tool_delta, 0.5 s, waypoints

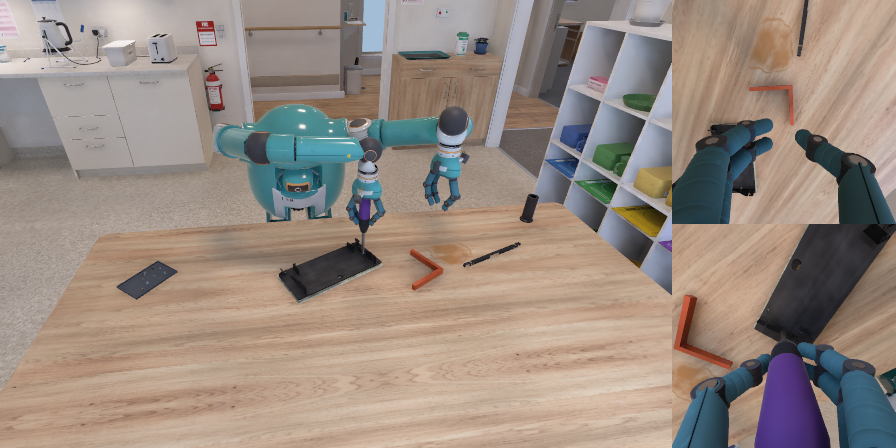R 91 665 1035, 0 100 4, -92 -2 38, 24, tips 0 -20 144, 12 22 146, -12 20 145. L 294 563 969, 0 100 0, 53 0 -85, 24, tips 0 21 145, 12 -20 147, -12 -20 147. Base. Camera 1586, 0 55 84, 100 0 0

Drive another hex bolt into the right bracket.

R494498506500500500485t500527487i500477491m500479491 L500500500500500500501t500501500i500500500m500499500 B500500500
